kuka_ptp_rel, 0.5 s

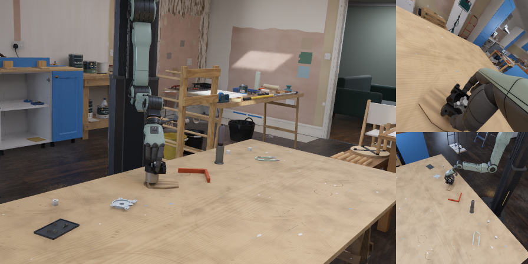R joints -1 -1 100 -6 -62 11, 576 6 87, 1 0 -100, 99 -15 1, 39, tips 19 17 149, 19 97 150, 8 53 77, -13 50 69. Torso joints 755. Base. Camera 2229 -337 615, -93 29 -22, 28 96 7

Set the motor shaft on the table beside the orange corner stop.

PTP_REL {A1 -1.72, A2 -1.31, A3 6.47, A4 -1.51, A5 -5.52, A6 2.20}
GRIP(24.7)
SET_ring({ring_x -1.0, ring_y 1.9, ring_z -0.6})
